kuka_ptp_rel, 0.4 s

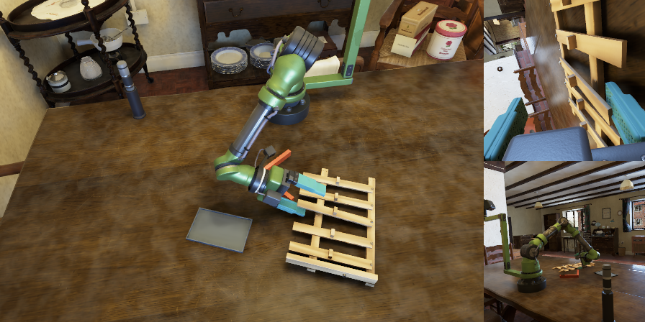R joints 6 54 -34 101 45 122 -105, 437 -38 831, 33 87 -36, -13 -33 -93, 94. Camera 884 -242 1508, -66 6 -74, 14 99 -4

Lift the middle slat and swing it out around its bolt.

PTP_REL {A1 -0.17, A2 -0.06, A3 0.04, A4 0.16, A5 0.22, A6 -0.19, A7 0.08}
